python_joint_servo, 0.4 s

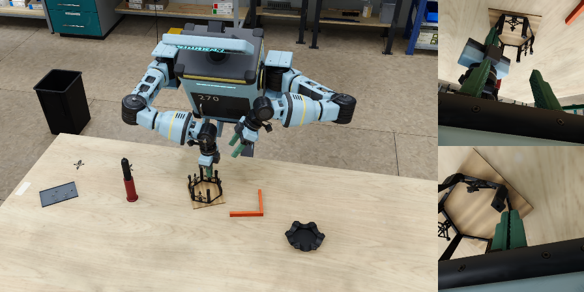R joints 119 9 -102 101 87 -78 8, 420 23 818, -1 0 -100, -100 10 1, 2. L joints 122 57 -81 128 -83 66 2, 438 131 985, 18 -50 -85, 94 34 -1, 60. Torso joints 370. Base. Camera 1743 414 2098, -75 -20 -64, -23 97 -3
right.servo_j([2.076, 0.166, -1.779, 1.770, 1.520, -1.367, 0.135])
right.gripper.move(0.002)
left.servo_j([2.133, 0.991, -1.412, 2.233, -1.452, 1.147, 0.038])
left.gripper.move(0.060)
torso.move(0.370)
base.move(0.000, 0.000, 0.000)

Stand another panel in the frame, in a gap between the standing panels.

right.servo_j([2.076, 0.165, -1.785, 1.774, 1.507, -1.365, 0.143])
right.gripper.move(0.015)
left.servo_j([2.134, 0.991, -1.411, 2.234, -1.452, 1.147, 0.039])
